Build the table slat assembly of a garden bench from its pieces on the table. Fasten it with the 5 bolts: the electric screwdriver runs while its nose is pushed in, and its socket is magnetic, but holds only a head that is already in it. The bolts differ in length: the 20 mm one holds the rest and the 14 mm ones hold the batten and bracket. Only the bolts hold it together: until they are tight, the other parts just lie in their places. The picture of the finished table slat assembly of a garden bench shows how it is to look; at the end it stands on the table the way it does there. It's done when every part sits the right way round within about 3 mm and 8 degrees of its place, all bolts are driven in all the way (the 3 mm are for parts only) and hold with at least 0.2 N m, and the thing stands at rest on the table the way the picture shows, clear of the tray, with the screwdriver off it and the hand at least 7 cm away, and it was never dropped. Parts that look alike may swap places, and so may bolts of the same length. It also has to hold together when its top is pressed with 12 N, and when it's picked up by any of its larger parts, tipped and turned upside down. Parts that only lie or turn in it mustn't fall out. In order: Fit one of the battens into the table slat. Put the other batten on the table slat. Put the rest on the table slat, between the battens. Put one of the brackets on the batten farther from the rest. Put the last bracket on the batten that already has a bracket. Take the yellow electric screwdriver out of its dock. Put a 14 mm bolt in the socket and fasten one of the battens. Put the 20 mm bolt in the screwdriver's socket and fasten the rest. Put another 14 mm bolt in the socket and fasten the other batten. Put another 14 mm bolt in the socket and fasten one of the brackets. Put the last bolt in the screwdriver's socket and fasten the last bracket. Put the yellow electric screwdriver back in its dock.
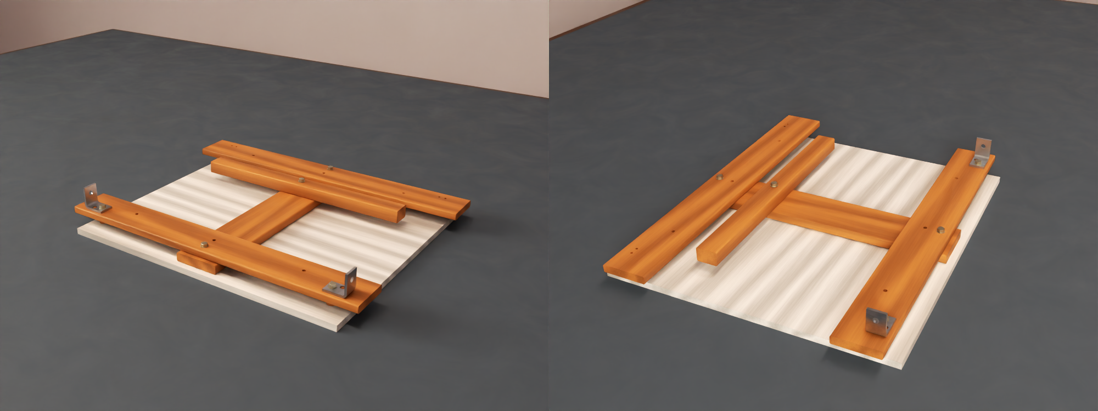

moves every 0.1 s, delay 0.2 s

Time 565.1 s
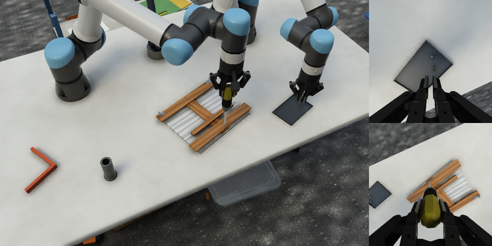C551 R533720454500600498400500494034 L614759480501600501600499494008

L500506499
hold
L500501500
hold
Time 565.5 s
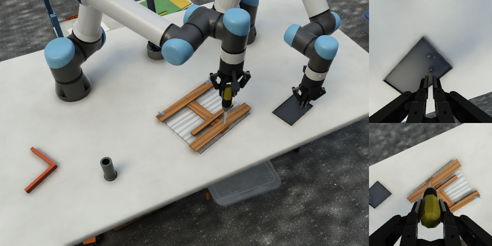C551 R533720454500600498400500494034 L615763479499600500600501497008

hold
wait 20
L500502500
L500504500
L499506500
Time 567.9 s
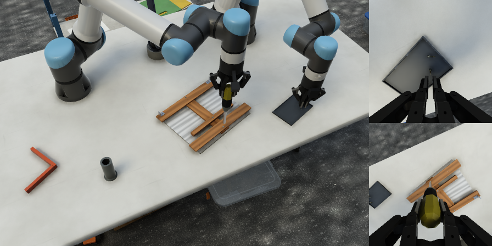C551 R533720454500600498400500494034 L615763479500600500600500497008

L499507500
L500508500500499500500
L500507500
L500505500
